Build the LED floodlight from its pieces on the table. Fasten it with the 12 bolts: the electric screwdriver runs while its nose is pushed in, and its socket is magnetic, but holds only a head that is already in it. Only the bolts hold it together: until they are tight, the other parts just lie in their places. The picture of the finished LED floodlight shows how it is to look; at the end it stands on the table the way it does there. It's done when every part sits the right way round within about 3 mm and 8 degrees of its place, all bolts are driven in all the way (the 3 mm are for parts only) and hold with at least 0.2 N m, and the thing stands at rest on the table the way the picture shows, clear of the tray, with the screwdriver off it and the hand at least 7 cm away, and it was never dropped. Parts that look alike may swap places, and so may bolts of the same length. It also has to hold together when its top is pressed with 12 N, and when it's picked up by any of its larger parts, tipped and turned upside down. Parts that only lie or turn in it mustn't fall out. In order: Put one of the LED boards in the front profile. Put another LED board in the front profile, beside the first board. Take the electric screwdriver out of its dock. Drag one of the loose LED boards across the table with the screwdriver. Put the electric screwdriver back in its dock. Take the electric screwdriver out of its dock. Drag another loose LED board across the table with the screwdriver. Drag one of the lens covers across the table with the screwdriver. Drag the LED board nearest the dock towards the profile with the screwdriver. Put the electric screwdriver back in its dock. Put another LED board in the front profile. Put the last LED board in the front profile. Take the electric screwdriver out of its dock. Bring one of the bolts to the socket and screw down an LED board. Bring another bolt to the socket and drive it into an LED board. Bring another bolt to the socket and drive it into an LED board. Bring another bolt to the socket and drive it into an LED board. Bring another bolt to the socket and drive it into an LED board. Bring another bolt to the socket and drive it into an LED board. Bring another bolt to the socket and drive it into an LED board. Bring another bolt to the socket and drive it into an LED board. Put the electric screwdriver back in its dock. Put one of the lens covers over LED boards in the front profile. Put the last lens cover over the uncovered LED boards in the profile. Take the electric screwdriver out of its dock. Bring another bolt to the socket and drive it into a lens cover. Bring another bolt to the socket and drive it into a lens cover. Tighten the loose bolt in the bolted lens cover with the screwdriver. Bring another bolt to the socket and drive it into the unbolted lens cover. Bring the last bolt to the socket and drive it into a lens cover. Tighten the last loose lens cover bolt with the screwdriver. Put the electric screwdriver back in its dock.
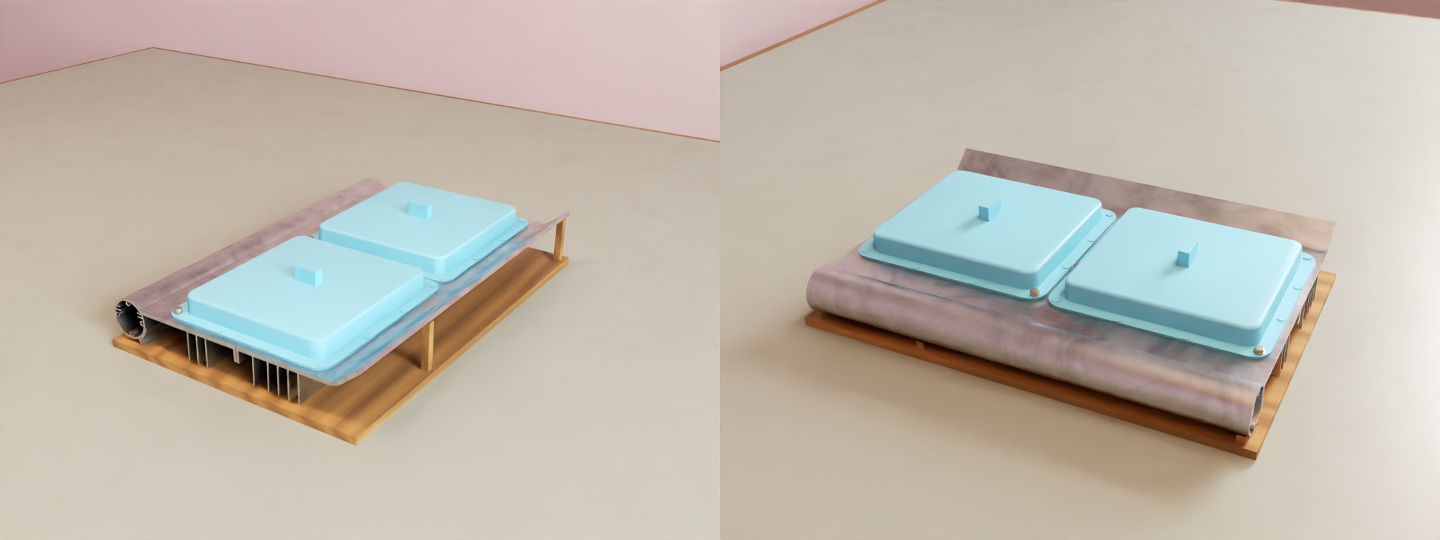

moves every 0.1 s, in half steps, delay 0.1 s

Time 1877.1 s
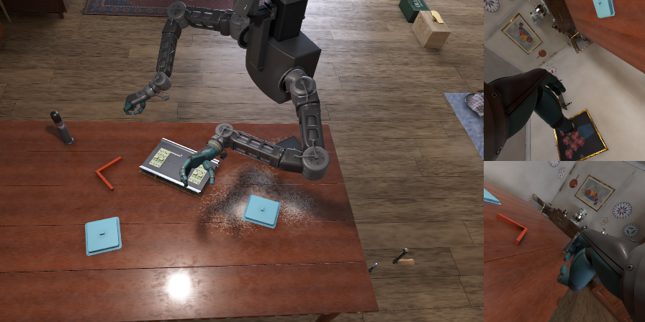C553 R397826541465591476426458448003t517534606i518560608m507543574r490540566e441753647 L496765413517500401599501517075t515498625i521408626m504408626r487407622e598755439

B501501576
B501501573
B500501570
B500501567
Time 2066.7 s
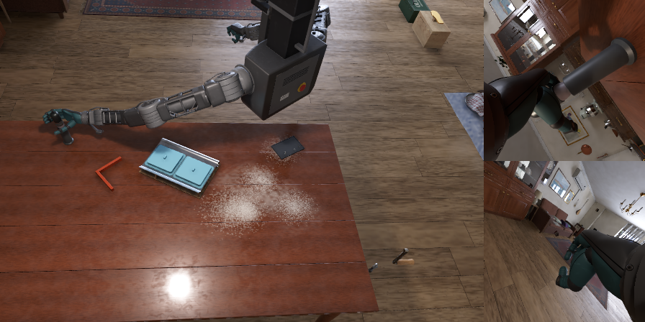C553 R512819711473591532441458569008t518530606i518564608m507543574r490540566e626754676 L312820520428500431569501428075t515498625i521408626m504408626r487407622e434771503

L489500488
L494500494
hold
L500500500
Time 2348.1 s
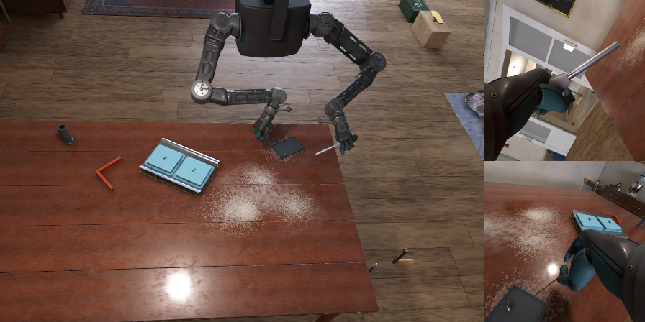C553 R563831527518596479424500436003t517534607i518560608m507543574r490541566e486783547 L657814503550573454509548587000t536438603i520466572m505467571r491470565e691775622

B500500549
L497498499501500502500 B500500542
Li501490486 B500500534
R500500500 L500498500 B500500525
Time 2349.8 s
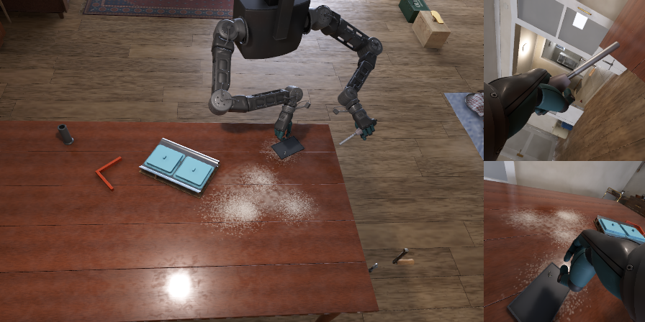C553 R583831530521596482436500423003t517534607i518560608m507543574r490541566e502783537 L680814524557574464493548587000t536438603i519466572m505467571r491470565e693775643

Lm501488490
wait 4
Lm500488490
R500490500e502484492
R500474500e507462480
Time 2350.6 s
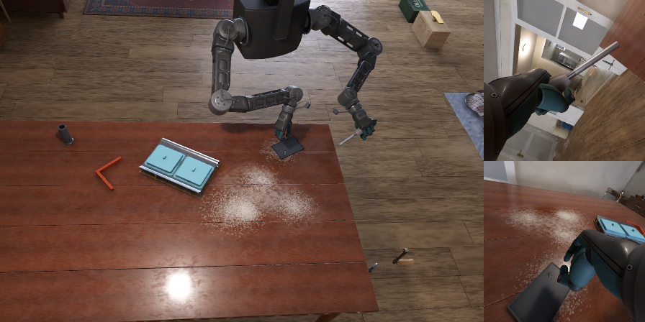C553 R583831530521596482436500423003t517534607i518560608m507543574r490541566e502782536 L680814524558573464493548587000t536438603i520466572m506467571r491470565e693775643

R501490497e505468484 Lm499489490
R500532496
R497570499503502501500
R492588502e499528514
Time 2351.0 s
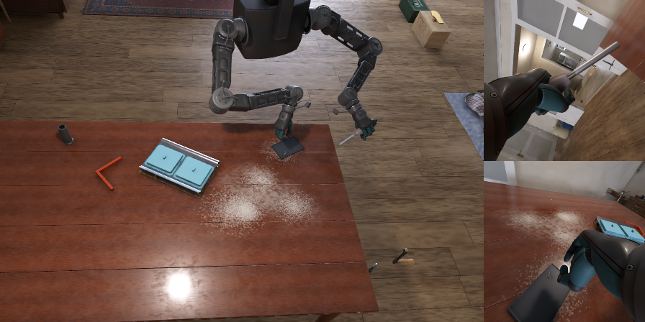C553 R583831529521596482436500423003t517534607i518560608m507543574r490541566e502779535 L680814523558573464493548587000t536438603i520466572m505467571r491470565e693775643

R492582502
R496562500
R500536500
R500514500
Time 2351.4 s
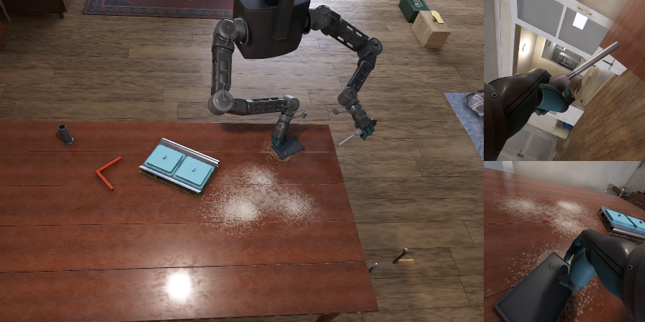C553 R581849530521596483436500423003t517534607i518560608m507543574r490541566e502785538 L680814524558573464493548587000t536438603i520466572m505467571r491470565e693775643

hold
hold
hold
hold
R502500499498500501500
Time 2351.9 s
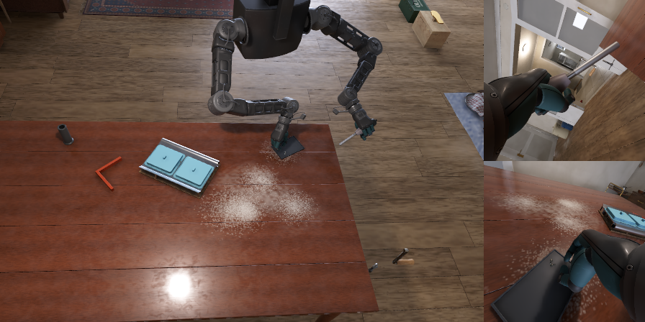C553 R581849530521596483436500423003t517534607i518560608m507543574r490541566e502785538 L680814524558573464493548587000t536438603i520466572m505467571r491470565e693775643

hold
hold
hold
hold
hold
hold
Lm500488490
hold
hold
hold
Li501490485
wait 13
Li502490486
hold
hold
hold
hold
hold
hold
hold
hold
hold
hold
Lm501489490
hold
hold
hold
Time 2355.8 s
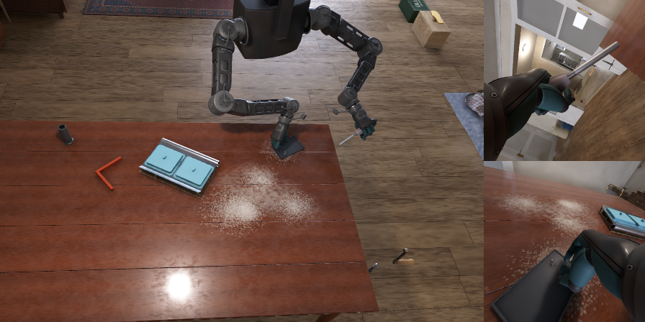C553 R582849530521596482436500423003t517534607i518560608m507543574r490541566e502785538 L680814524558573464493548587000t536438603i519466572m505467571r491470565e693775643

hold
Lm500489490
hold
hold
Lm499489490
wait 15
Lm500488490
hold
hold
hold
Li501490485
hold
hold
hold
hold
hold
hold
hold
hold
R504504495500502500500
R516510487500506500500
R520516482499508498500
R517518486499508498500
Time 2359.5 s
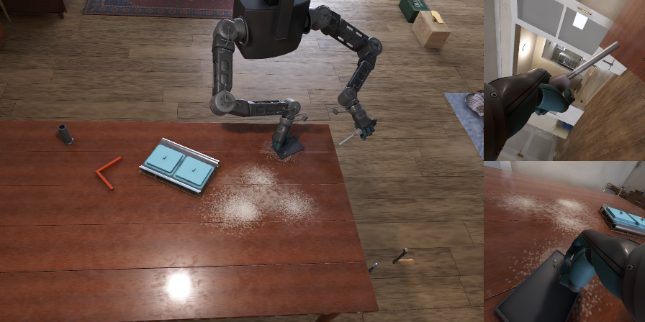C553 R584851528520596482434500425003t517534607i518560608m507543574r490541566e504786539 L680814524558573464493548587000t536438603i519466572m505467571r491470565e693775643

R510520493
R504520495e510502501
R502516499 Li502490486
hold
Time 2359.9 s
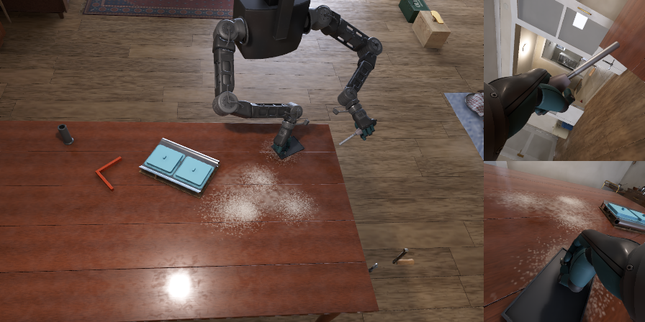C553 R586855526520596481432500427002t517534606i518560608m507543574r490541566e507788540 L680814524558573464493548587000t536438603i519466572m505467571r491470565e693775643

hold
hold
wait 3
Rt500504501i500496501
Rt500505501
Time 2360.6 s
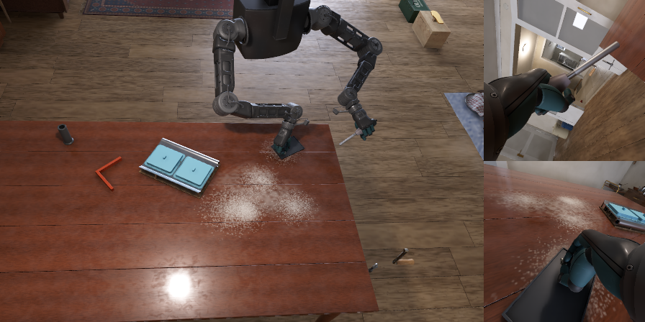C553 R586855526521596481432500427002t517535606i518560608m507543574r490541566e507788540 L680814523558573464493548587000t536438603i520466572m505467571r491470565e693775643

Ri501495500
Ri501495500
Ri501495500
Rt500498499i500498499
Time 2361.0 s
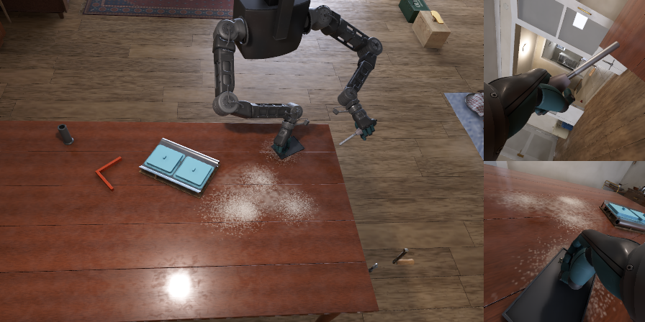C553 R586855526521596481432500427000t518540606i519553608m507543574r490541566e507788540 L680814524558573464493548587000t536438603i520466572m505467571r491470565e693775643

Rt500500499i500498499m500500497r500500497
Rt500501499 Lm501489490
R501502502t500502500m500500497r500500497
R501498502m500500497r500500497
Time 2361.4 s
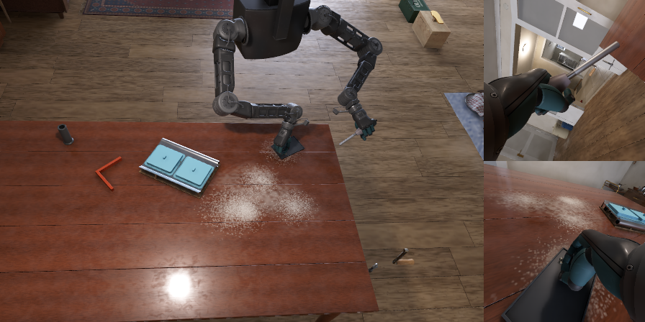C553 R586855526520596481432500427000t518539605i519552607m507544571r490541563e507788540 L680814523558573464493548587000t536438603i520466572m506467571r491470565e693775643

R501492502i500498499m500500497
R500484500t500502499m500500497r500501497
R499478498m500500497 Lm500489490r498490486
R499480498
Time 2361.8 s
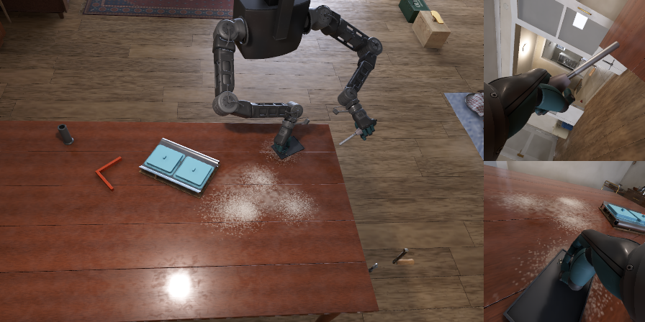C553 R585852526520596481432500427000t518539606i519552608m507544567r490542559e507787539 L680814524558573464493548587000t536438603i520466572m506467571r491470565e693775643

R500486500
Lm499488490r499490486
R502498499
hold
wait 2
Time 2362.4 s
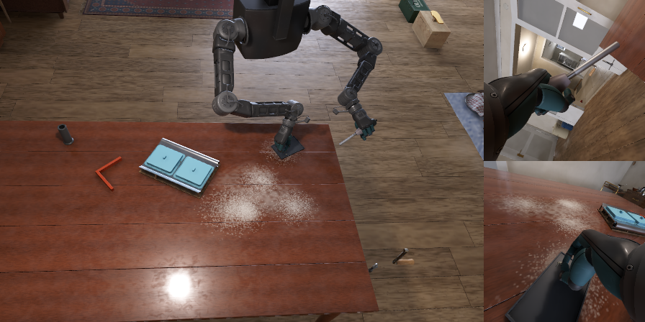C553 R586850526520596481432500427000t518539606i519552608m507544566r490542559e507786539 L680814524558573464493548587000t536438603i520466572m505467571r491470565e693775643

hold
hold
hold
Lr500490486
hold
hold
hold
Lm500489490
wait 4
Lr499490486
hold
Ri500497499
hold
hold
hold
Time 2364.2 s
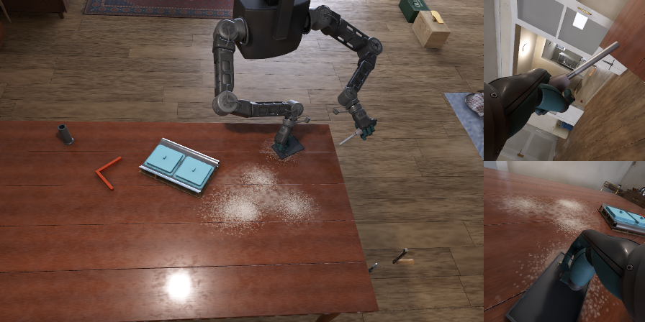C553 R586850526520596481432500427000t518539606i519552608m507544566r490542559e507786539 L680814524558573464493548587000t536438603i520466572m505467571r491470565e693775643

Rt500503499
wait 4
Li501490485
Ri501497498
hold
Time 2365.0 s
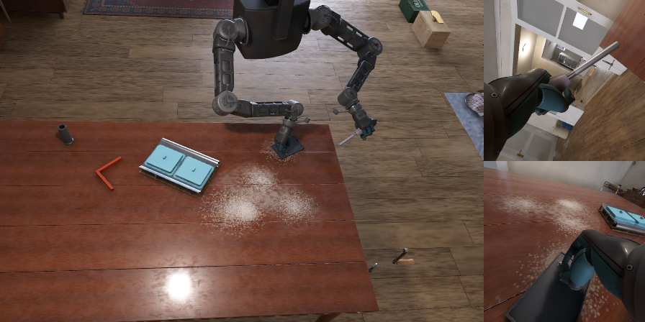C553 R586850526520596481432500427000t518539606i519552608m507544566r490542559e507786539 L680814524558573464493548587000t536438603i519466572m505467571r491470565e693775643

hold
hold
hold
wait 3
R504494498501498502500 Lm501488490
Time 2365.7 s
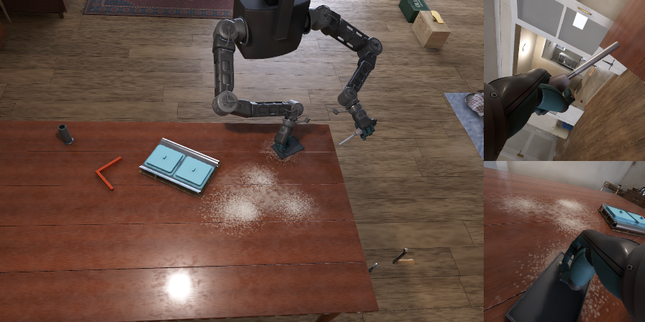C553 R586850526520596481432500427000t518539606i520552608m507544566r490542559e507786539 L680814524558573464493548587000t536438603i519466572m505467571r491470565e693775643

R513486495504490500500
R530480488509478500500
R553482476516456500500e507464480
R574488464519438501500
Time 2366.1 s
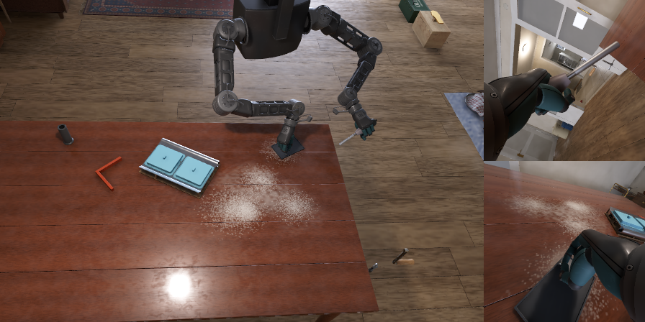C553 R590848525522597488441503419000t518539606i520552608m507544566r490542559e507784538 L680814524558573464493548587000t536438603i519466572m506467571r491470565e693775643

R585492459517430498500 Lm500488490
R586496458511426494500e513470486 Li502490486
R584498454502424492500
R579500448494424489500 Lm499488490
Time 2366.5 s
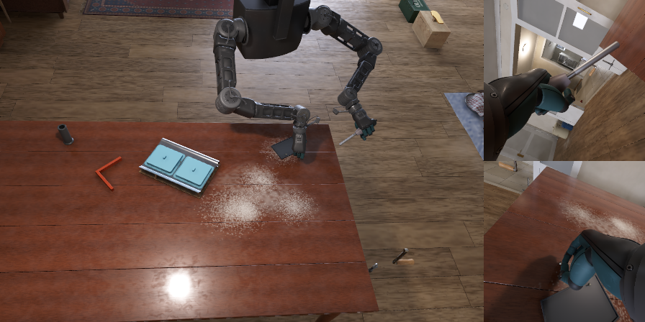C553 R610846516523597511496513401000t517539606i520552608m507544566r490542559e511775533 L680814524558573464493548587000t536438603i520466572m506467571r491470565e693775643

R571508446486426487500e513484495
R559520450482436487500
R538534466485458490500
R519540481492478493500
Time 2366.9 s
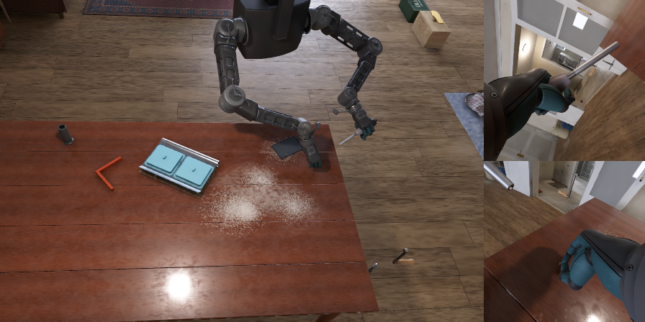C553 R622849506524596513538502408000t517539606i520552608m507544566r490542559e514773533 L680814523558573464493548587000t536438603i520466572m505467571r491470565e693775643

R506534494
R501524497t501501499i500498499 L499504498
R499512498500500500500t500501500i500499500 L494522497
Rt500498500i500502500 L487546493
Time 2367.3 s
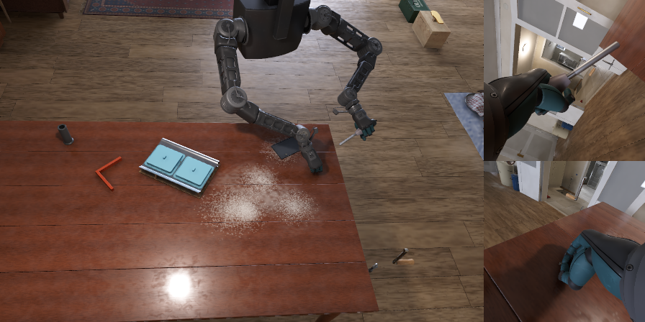C553 R624855505525596512544500410000t518539606i519552608m507544566r490542559e516777535 L679816523558573464493548587000t536438603i520466572m505467571r491470565e692776643

R500500500t500496500i500504500 L482570492
R500500500498500501500t500494500i499509500m500500501r500500501 L475582488
R497498499497500506500t500497500i499507500m500500504r500499504 L466586487
R492498498493500513500m500500506r500499505 L459578483e468540470
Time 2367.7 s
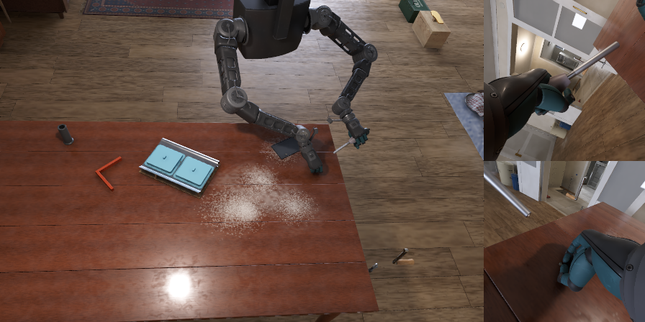C553 R623856505524596511544500410002t518534606i519558608m507544567r490542560e516777535 L675830521558573464493548588000t536438603i520466572m505467571r491470565e688783640

R489496497489500522500m499500506r500499504 L457566480m500489490
R489498497487500527500r500500503e529480495 L464550481
R492498498487500527500r500500502 L472538486501500502500
R493500499489500522500t500505500i500495500m500500501 L481524490
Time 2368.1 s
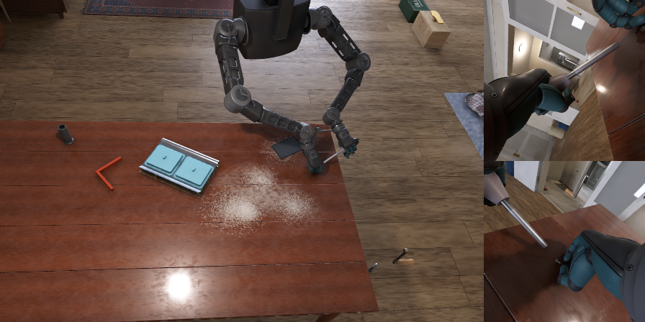C553 R620855504506600503544500410003t517534606i519561608m506543573r490541566e522773534 L666845517558574464493548588000t536438603i520466572m505467571r491470565e680793633

R497500499493500513500t500504500 L485516492
R500500500t500503500i500495500 L487514493
R500502500t500501500i501495499 L491512496
Rt500501500i501495499 L494508497
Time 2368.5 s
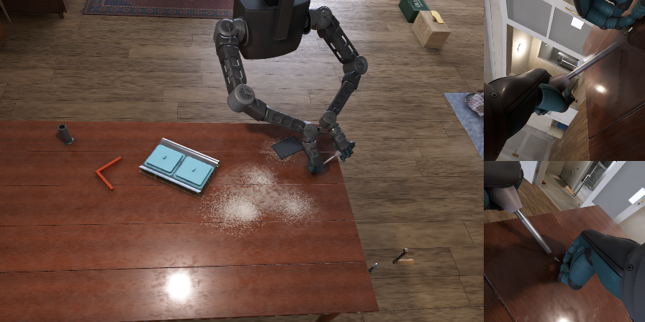C553 R619855504500600500544500410000t518538606i519555608m506543574r490540566e524773534 L664848516558574464493548588000t536438603i520466572m505467571r491470565e678794631

R500504500t500498500
Rt500500499i500498499m500500499r500500499
R500504500t500502499i500497499m500500497r500500497
Rm500500497
Rm500500497r500500497
